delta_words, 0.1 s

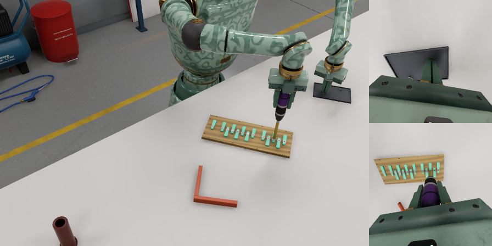R 319 762 910, 1 100 1, 99 -1 -14, 33. L 581 929 1194, 4 100 5, -79 0 62, 2. Base. Camera 1704, 0 68 73, 100 -1 0

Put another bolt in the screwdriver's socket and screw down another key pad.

R down 4 near 1 tipaway 0 close 10 L away 1 tipaway 0 close 2 B500500500
